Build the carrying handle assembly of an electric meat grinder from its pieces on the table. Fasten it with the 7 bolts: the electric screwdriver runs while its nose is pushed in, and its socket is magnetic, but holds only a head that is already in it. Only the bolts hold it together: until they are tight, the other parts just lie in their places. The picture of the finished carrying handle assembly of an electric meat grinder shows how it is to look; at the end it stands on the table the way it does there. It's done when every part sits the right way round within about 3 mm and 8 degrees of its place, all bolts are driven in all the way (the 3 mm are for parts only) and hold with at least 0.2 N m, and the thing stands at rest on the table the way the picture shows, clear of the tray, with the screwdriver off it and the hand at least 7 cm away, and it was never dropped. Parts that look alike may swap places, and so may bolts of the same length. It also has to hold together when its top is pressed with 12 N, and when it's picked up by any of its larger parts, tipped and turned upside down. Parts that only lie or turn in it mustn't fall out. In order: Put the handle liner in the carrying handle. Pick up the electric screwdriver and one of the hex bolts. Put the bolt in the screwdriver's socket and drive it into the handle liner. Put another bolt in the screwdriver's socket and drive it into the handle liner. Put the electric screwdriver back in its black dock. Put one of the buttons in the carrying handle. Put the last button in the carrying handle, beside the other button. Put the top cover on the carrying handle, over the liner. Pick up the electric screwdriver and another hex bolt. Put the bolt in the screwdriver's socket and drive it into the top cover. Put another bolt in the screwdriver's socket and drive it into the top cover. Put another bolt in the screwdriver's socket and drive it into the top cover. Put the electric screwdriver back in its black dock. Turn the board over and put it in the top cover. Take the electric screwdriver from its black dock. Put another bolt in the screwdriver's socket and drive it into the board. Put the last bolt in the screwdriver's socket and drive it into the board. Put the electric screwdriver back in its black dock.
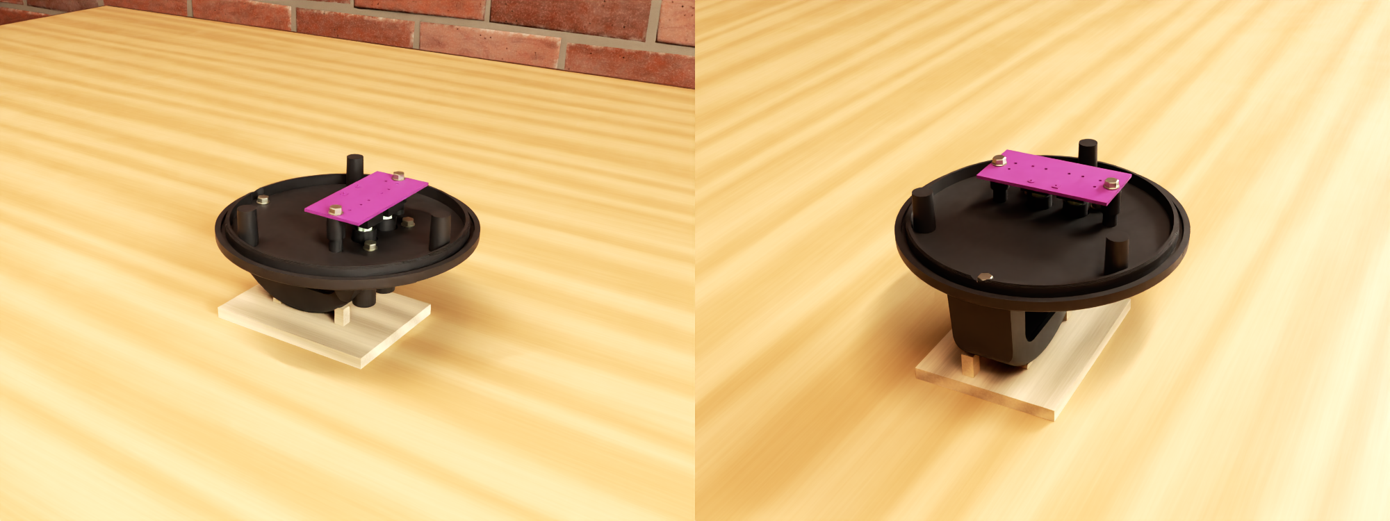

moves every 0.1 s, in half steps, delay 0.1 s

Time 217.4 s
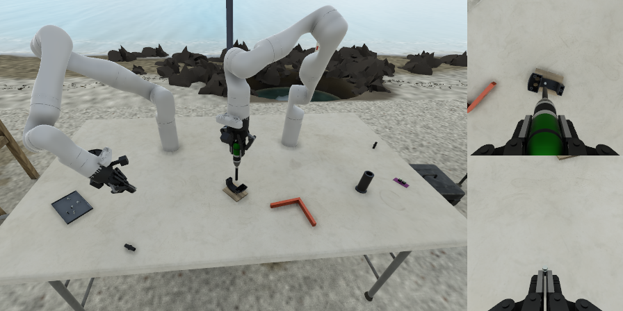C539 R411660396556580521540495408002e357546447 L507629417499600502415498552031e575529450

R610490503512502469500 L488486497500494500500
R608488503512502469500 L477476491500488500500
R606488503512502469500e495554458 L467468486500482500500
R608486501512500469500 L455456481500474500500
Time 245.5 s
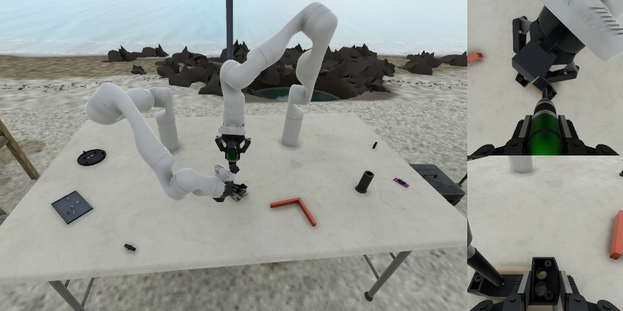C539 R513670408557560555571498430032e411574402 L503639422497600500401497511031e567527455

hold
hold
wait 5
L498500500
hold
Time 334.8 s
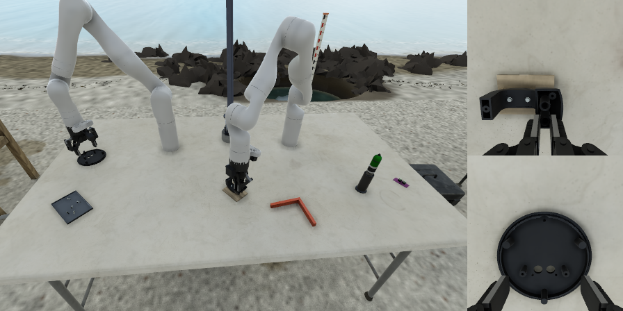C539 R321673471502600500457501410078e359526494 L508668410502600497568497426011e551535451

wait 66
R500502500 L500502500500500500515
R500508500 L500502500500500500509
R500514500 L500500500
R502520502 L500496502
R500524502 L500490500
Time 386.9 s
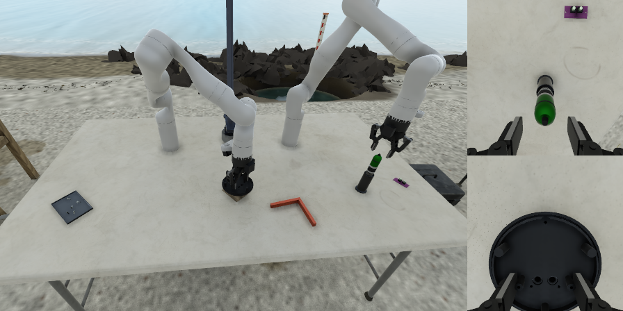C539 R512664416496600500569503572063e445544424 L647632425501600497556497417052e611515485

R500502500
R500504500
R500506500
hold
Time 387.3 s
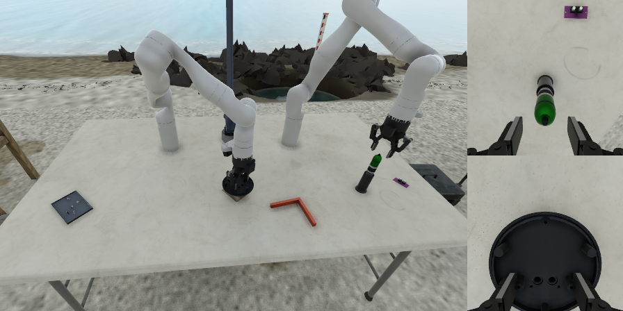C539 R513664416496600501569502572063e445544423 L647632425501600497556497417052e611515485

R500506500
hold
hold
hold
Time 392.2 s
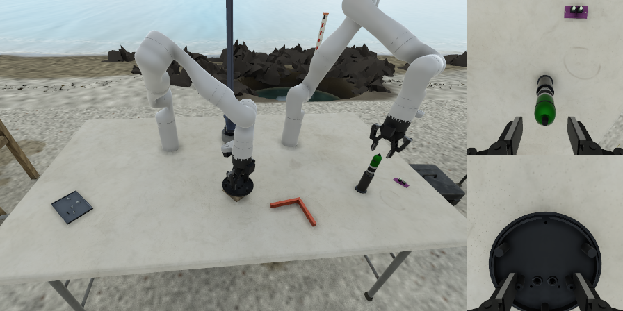C539 R513665416496600501569502572063e445545423 L647632425501600497556497417052e611515485

R496498500500500494500
hold
R500500500
R500502500
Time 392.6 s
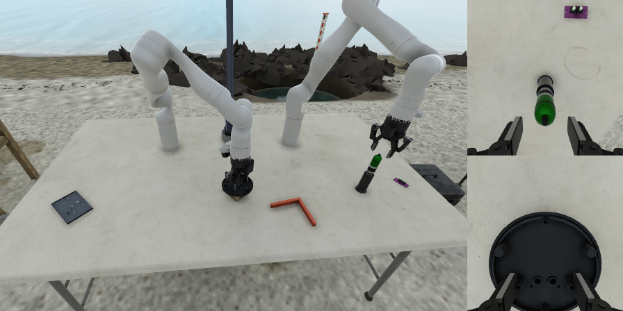C539 R512665416499600501569500572063e443544423 L647632425501600497556497417052e611515485

R500506500
R500506500
hold
hold
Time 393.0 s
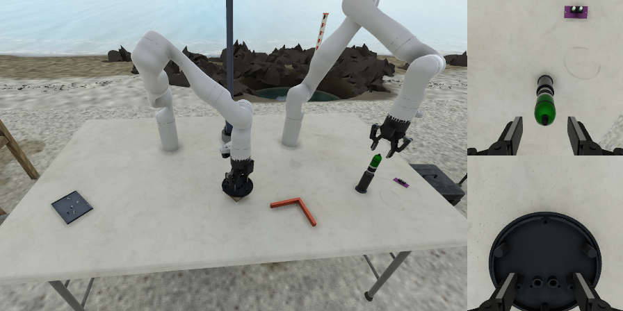C539 R512666416499600501569500572063e443545423 L647632425501600497556497417052e611515485

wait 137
R500502500500500500514
R500502500500500500511
hold
hold
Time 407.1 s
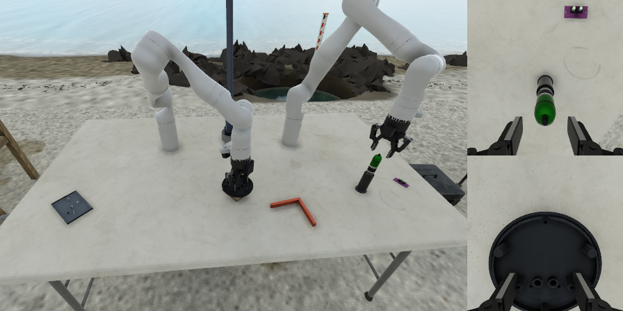C539 R512666416498600501569500572077e443545423 L647632425501600497556497417052e611515485

R500498500
R500496500
R500490500
R500480500
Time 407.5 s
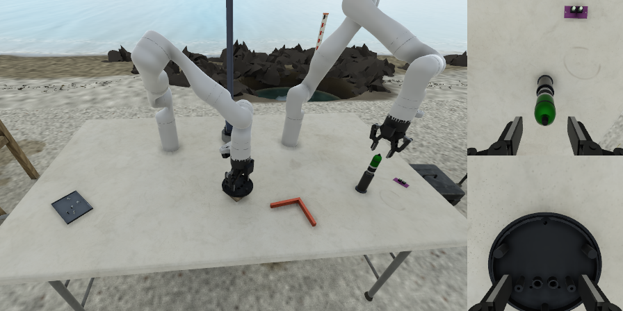C539 R512666416499600501569500572074e443544423 L647632425501600497556497417052e611515485

R500470500
R492462500500506500500
R478458499500512500460
R460460496500522500460
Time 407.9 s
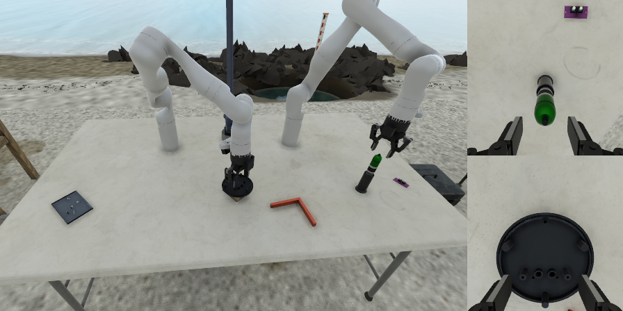C539 R512660416499600501570500571074e441541425 L647632425501600497556497417052e611515485

R442472496502532500460
R422486493502544500460
R406498492502552500466
R400504490502558500500
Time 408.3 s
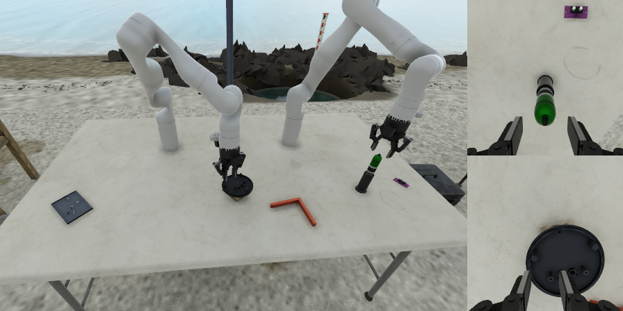C539 R498654414499600501588500548033e428532433 L647632425501600497556497417052e611515485

R396506490502560500500
R396506490502558498500
R394508489500558500500
R396508490500560500500
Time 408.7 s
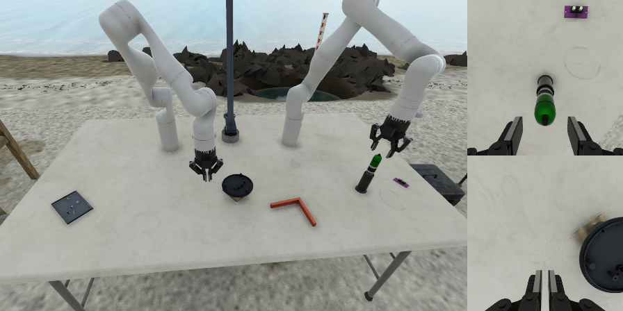C539 R476655410500600502600499506007e417525440 L647632425501600497555497417052e611515485

R398508492502560500500
R396506490502560500500
R396506492500558500500
R396506490500558500500
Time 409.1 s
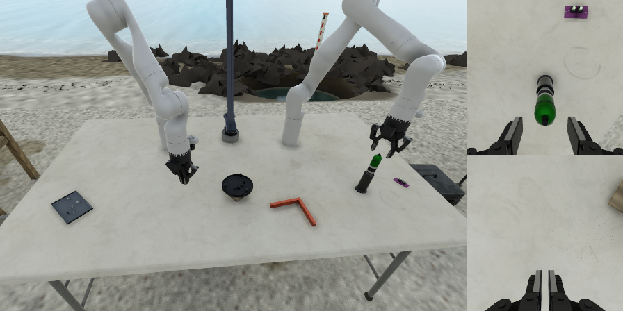C539 R456657407501600503594500467007e410522446 L647632425501600497556497417052e611515485

R398506492502558500500
R396506492502560500500
R396508492500560500500
R394508489500560500500
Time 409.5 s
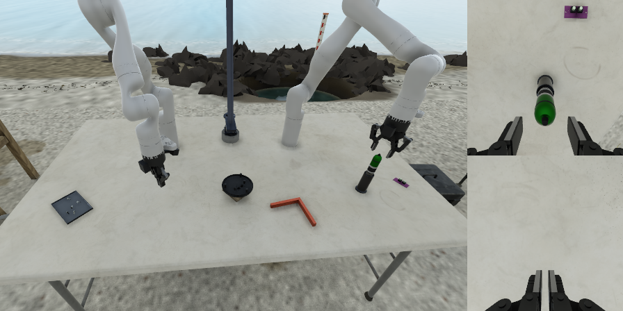C539 R430658403503600503566500425007e401520452 L647632425501600497556497417052e611515485

R396508490500558500500
R396508490500558502500
R396508490500560502500
R394506489500560500500
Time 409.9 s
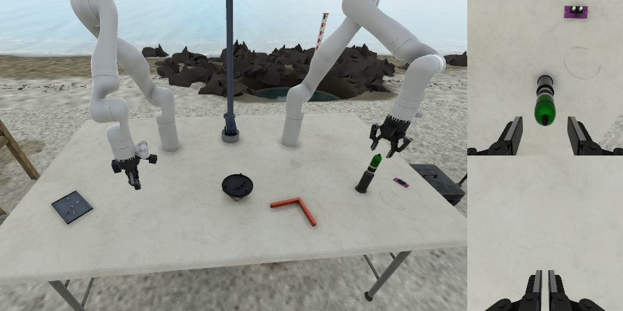C539 R409660400503600502533500406007e396521453 L647632425501600497556497417052e611515485

R396508492500558500500
R396508492500558500500
R396508492500558500500
R396508492502560502500
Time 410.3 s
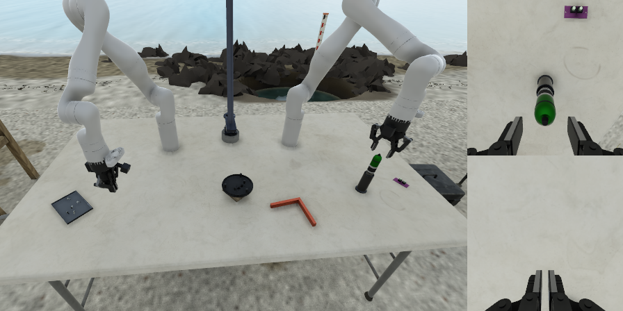C539 R382662397504600500483501402007e387524453 L647632425501600497556497417052e611515485

R398506490500560502500
R396508492500558500500
R396510494500558500500
R408516490500552500500
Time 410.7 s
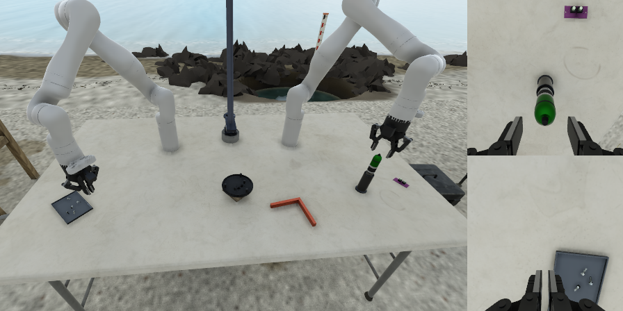C539 R361663396504600499446501416007e382527451 L647632425501600497555497417052e611515485

R420520491500546502500
R438530494500534502500
R460538496500524502500
R478538497500514502500
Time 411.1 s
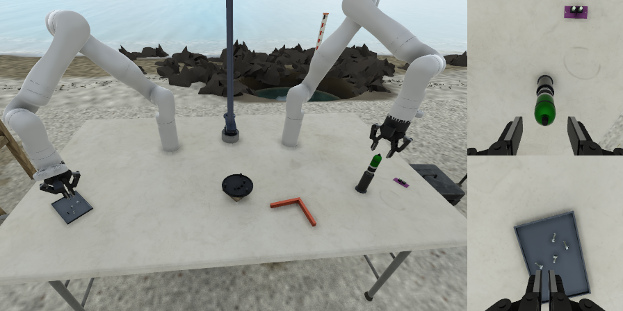C539 R342669395503600498420501441007e373535445 L647632425501600497556497417052e611515485

R492534498
R498524498
R500516500
hold
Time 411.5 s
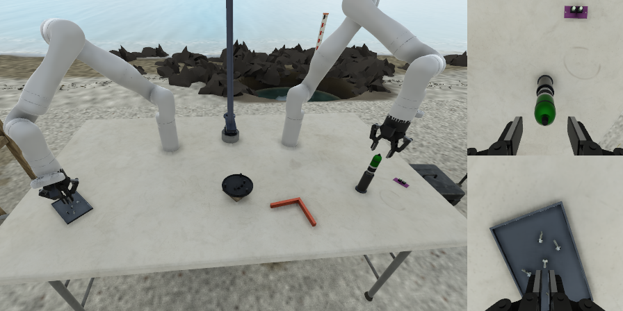C539 R340675394502600498417501444007e371538442 L647632425501600497555497417052e611515485

hold
hold
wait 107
R500502500 L500502500
R500504502500498500500 L500506500
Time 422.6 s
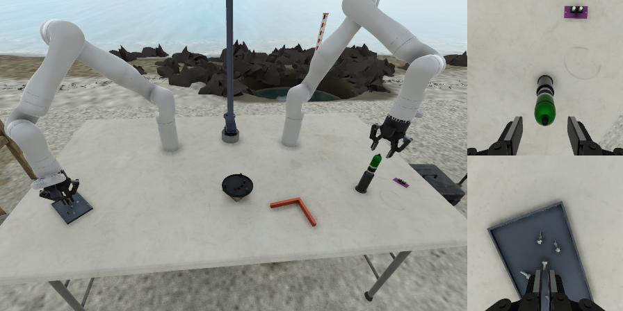C539 R339675394502600498417501444007e371538442 L647632425501600497556497417052e611515485

R502510502500496500500 L500514500
R500514502500496498500 L498526500
R500516500500496498500 L498536500
R498514500 L500544500
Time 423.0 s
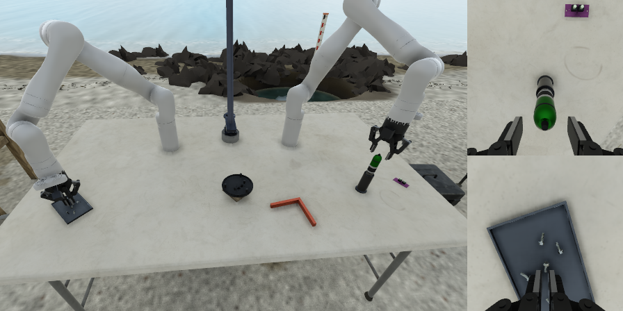C539 R340678395503600498419501442007e370540441 L647636425501600497556497417052e612516483

R502512500 L500546500
R500508502 L500542500
R500504500 L500532500
L500522500
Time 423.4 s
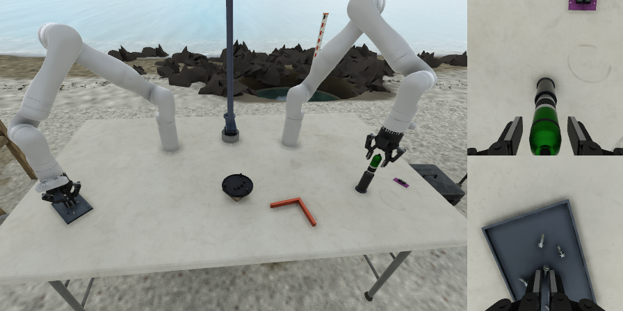C539 R340679394503600498419501441007e369540441 L647644425501600498556498417052e614518480

R500504500500500500495 L500514500500500500460
L500504500500500500460
L500500500498500500460
L500498500498500500462
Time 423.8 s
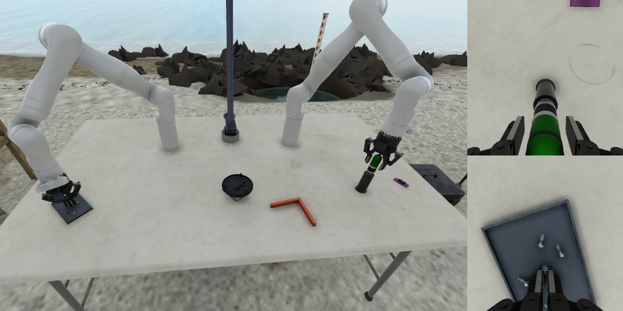C539 R339679394503600498419501441001e369541441 L647648425501600498556498417038e616519478

hold
hold
hold
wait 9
Re492502503
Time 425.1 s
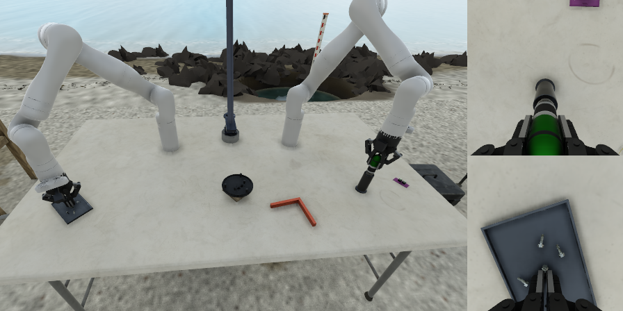C539 R340679394503600498419501441002e369541441 L647648425501600497556497417030e616519479

hold
hold
hold
hold
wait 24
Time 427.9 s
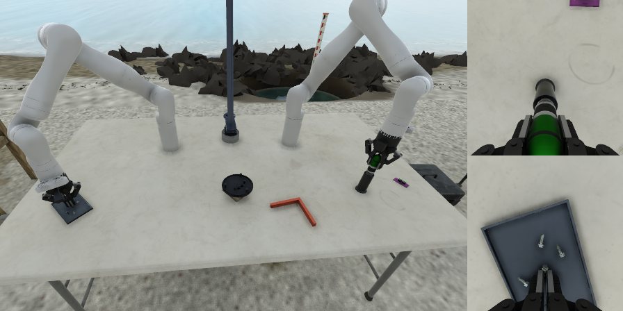C539 R340679394503600498419501441002e369541441 L647648425501600497556497417030e616519479

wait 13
L500494500
L500486500
L500468498
L502448498
L500428500
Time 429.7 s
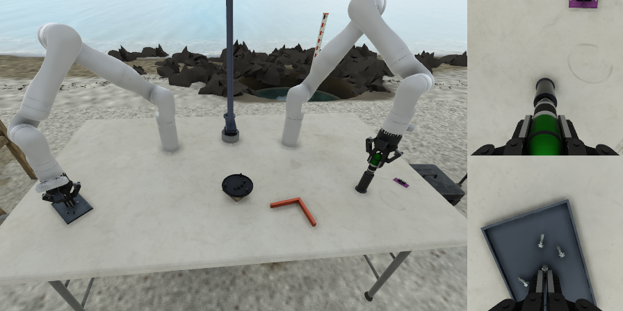C539 R340679394503600498419501441002e369541441 L647645425501600497556497417030e615518480

L500412502
L496404500502502500500
L490406499502504500500
L474418496500512500500
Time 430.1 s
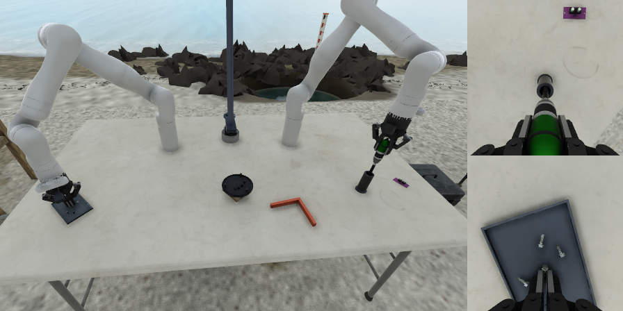C539 R340679394503600498419501441002e369541441 L646624425501600497555497416030e608514488

L458434495500520500500
L438454492502530500500
R500500502 L418474491502538500500
R502492500 L404488490500544500500
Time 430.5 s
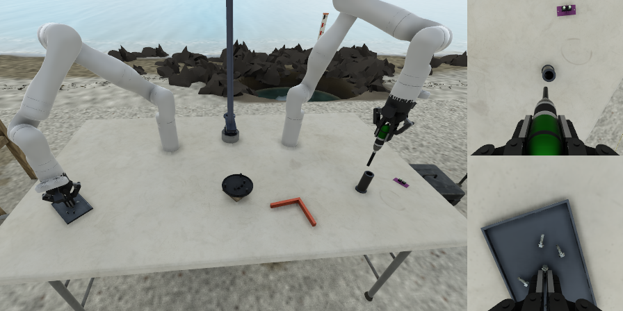C539 R340679394503600498419501441002e369541441 L636612423500600497539497408030e602511492

R502478500 L398496490500548500500
R510464499500496498500 L396498490500550500500
R526460500502492492500 L394496491500550500500
R548462501505486484500 L394496491500550502500
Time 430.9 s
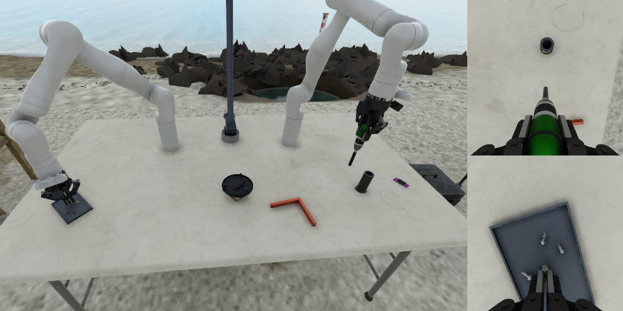C539 R341674394504600498420502440002e370537444 L614611421500600497504497400030e596510495

R566464498505480478500 L394496491500550502500
R584474499506474472500 L394496491500550500500
R600484504506470468500 L394496489500552500500
R608490505506468464500 L394498489500552502500
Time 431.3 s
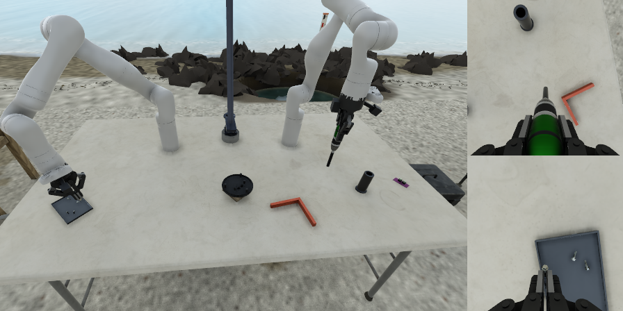C539 R355668394517598503430514430002e369536446 L594610419499600497471497404030e594510495

R610490503504468462500 L397496488500550502500
R610488503500468460500 L394496489500550500500
R610488503498470460500 L394498489500550500500
R610488501496470460500 L394498489500550500500
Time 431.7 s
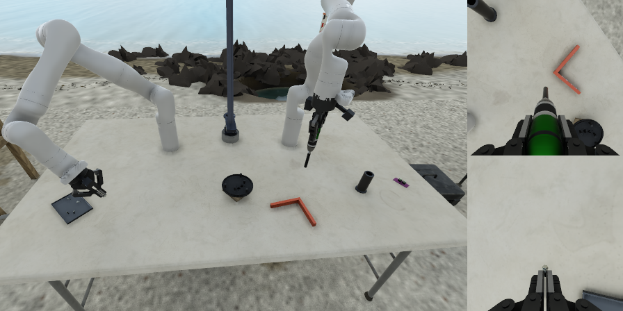C539 R382666395543589513459533415002e363542444 L568610416498600498433497426030e592511488

R610488501496470460500 L392496491500550502500
R610488503495472458500 L394496491500550502500
R610486503493476457500 L395496487500550500500
R608486503491478457500 L394498489500550500500
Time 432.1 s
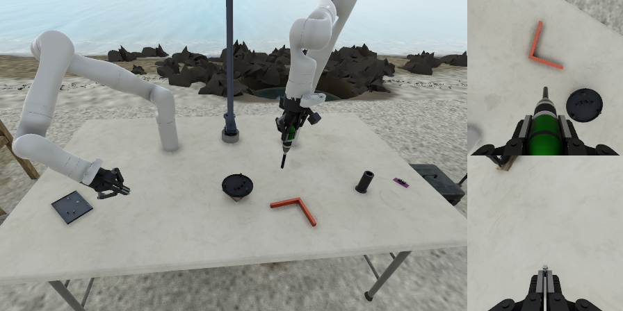C539 R404663395561576521485537408002e359549441 L548609414497600499413497452030e589513480

R608486503489478457500 L394498491500550500500
R610486505487478457500 L394496491500550500500
R610486505485480457500 L394496489500550502500
R610486503485484457500 L394498489498550502500
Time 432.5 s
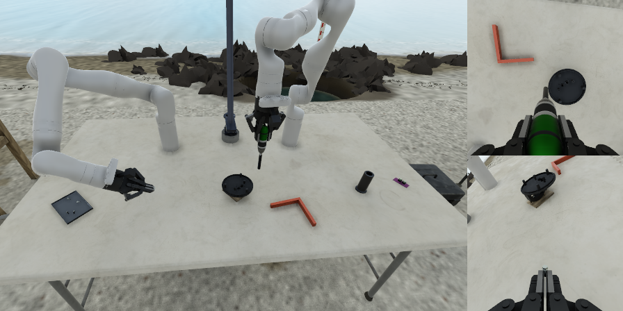C539 R431659396580553529516528405002e352565433 L522609411497600501400497492030e578521462

R608486503485486457500 L394498489498550500500
R608486505485488457500 L394498489500548500500
R604488506485490459500 L399500488500546500500
R596490508486494467500 L407504488500542500500
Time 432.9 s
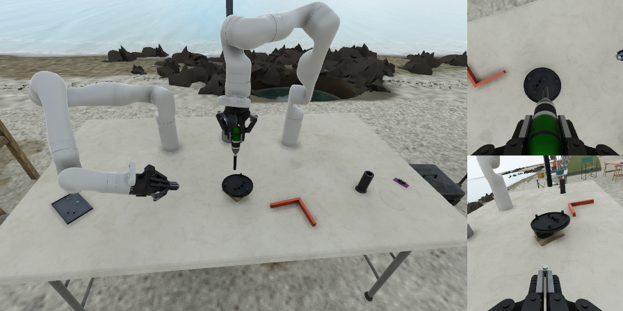C539 R455656397589530533532509406002e350584426 L500608409497600502404497529030e563531451

R587494511490496475500 L415508489498534502500
R573496513493498484500 L431510488498524502500
R555498513497500492500 L449512489498514500500
R537500510498500496500 L466510492498506500500
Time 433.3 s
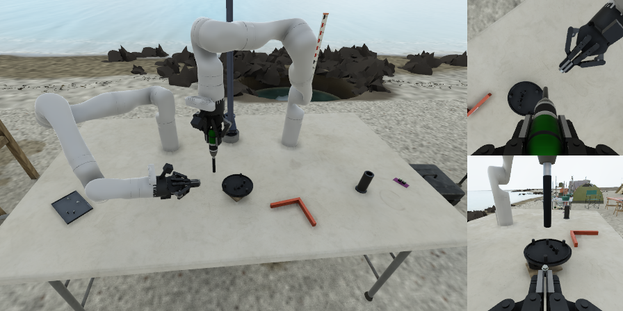C539 R471654399592517535536498407002e352593421 L484610406498600503413497549030e551539446

R523502509 L480506495
R514502505 L492502496500500502500
L496500498
R500500500 L498498498500500500500
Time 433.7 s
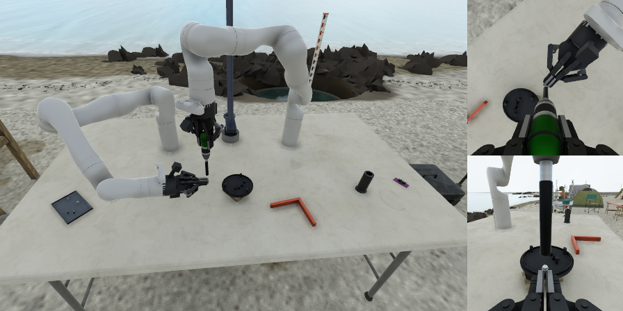C539 R477654401592516535536496407002e353595419 L479612405498600502414497552030e546543445

L500498500
hold
hold
hold
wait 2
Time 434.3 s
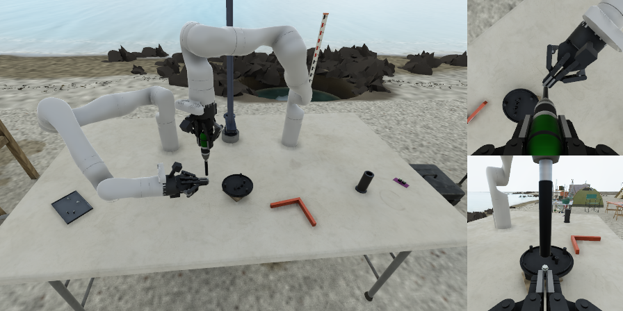C539 R477654401592516535536496407002e353595419 L479612405498600502414497552030e545543445

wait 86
L500502500
L502508500
L502514500
L502516502
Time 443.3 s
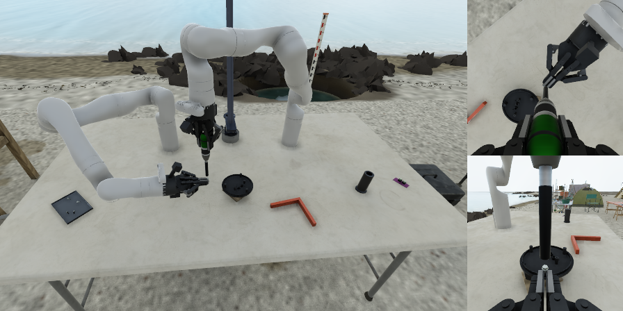C539 R477654401592516535536496407002e353595419 L479613405498600502414497552030e545543445

R500498500 L502514502
L502512500
L502510500
R500498500500500500500 L500514500
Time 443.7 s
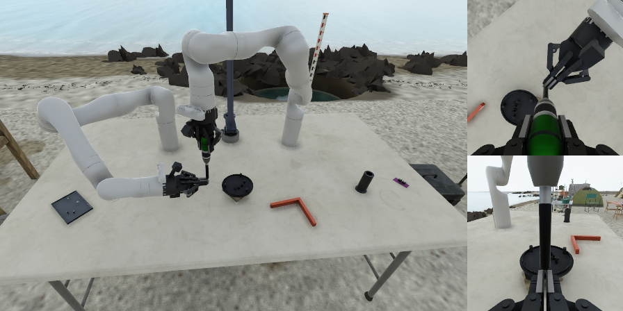C539 R477654401592516535536496407002e353594419 L479616405498600502414497552030e547542445

L500516500
L500516500
hold
hold
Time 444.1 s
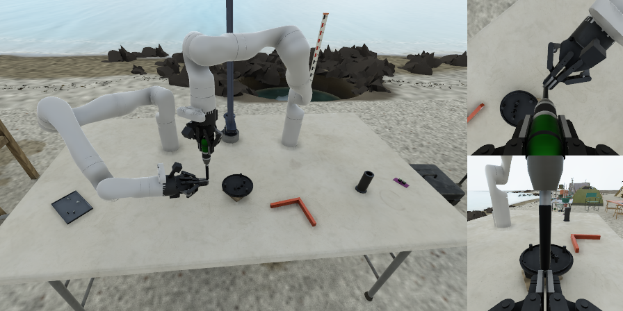C539 R477654401592517535536497407002e353594419 L479618405498600502414497552030e547542444

hold
hold
L500504500
L500500502
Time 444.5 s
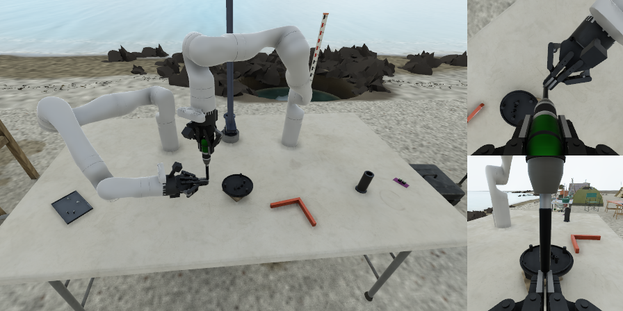C539 R477654401592517535536496407002e353594419 L479618405498600502414497552030e547542444

L500498502
L500498500
hold
hold
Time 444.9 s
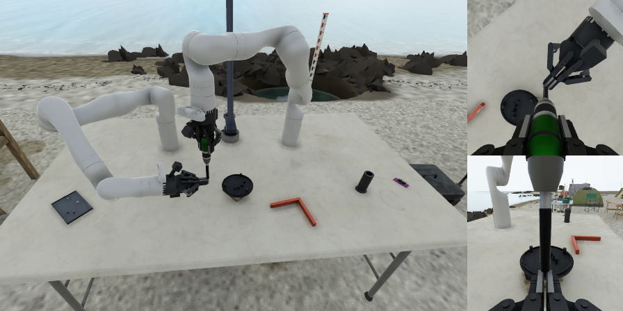C539 R477653401592516535536496407002e353594419 L479617405498600502414497552030e547542445

hold
hold
Le493494510
hold
R500500500
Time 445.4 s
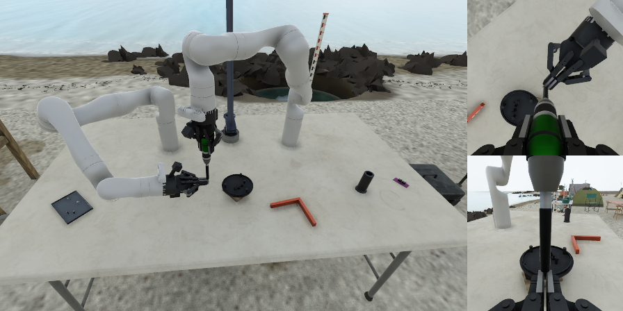C539 R477654401592516535536496407002e353594419 L479617405498600502414497552030e546542446

hold
hold
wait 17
R500500500500500500540
R500500500500500500540
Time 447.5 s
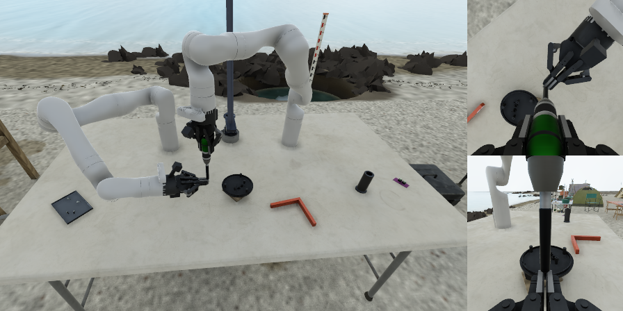C539 R477654401592516535536496407002e353594419 L479617405498600502414497552030e547542446

R500500500500500500540
R500500500500500500540
R500500500500500500523
hold
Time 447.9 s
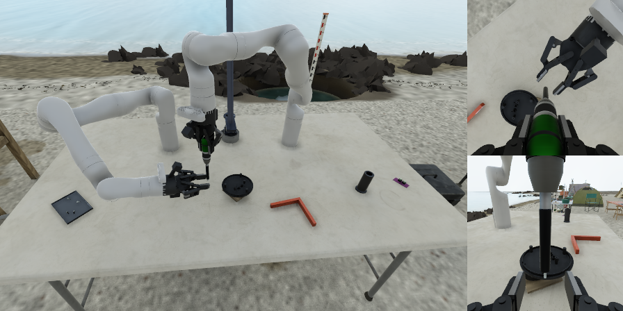C539 R477654401592516535536496407044e353594419 L479617405498600502414497552030e546542446

hold
hold
L500496500
L500492500
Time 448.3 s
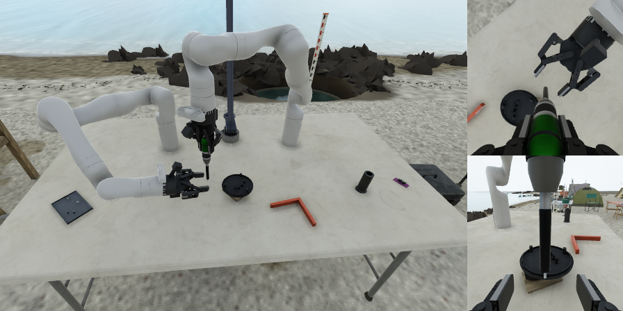C539 R477654401592516535536496407070e353594419 L479617405498600502414497552030e546542446

L500482500
L500472502
L500468500
L500474500
